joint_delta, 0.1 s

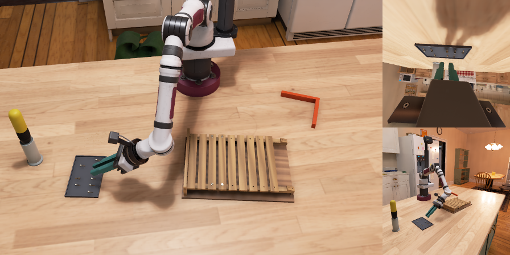R joints 19 62 79 -87 70 -65, 400 -345 57, -21 -77 -60, 97 -25 -1, 11. Camera 1131 -171 995, -67 9 -74, 13 99 0

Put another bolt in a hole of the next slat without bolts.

R511536474474497516500
